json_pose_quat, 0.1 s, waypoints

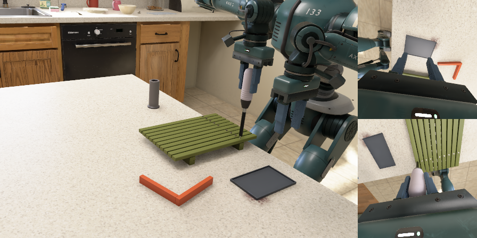R 410 107 202, 0 0 -100, 3 -100 0, 34. L 461 304 172, 0 0 -100, 100 3 0, 50. Base. Camera 1098 768 485, -52 -76 -39, -84 54 7
{"right": {"position": [0.410, 0.107, 0.202], "rotation": [0.002, -1.000, -0.015, 0.001], "gripper": 0.034}, "left": {"position": [0.461, 0.304, 0.172], "rotation": [0.000, 0.698, 0.716, -0.001], "gripper": 0.050}, "base": [0.000, 0.000, 0.000]}

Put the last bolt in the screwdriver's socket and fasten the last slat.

{"right": {"position": [0.409, 0.107, 0.201], "rotation": [0.002, -1.000, -0.015, 0.000], "gripper": 0.000}, "left": {"position": [0.460, 0.303, 0.171], "rotation": [0.002, 0.698, 0.716, -0.002]}}
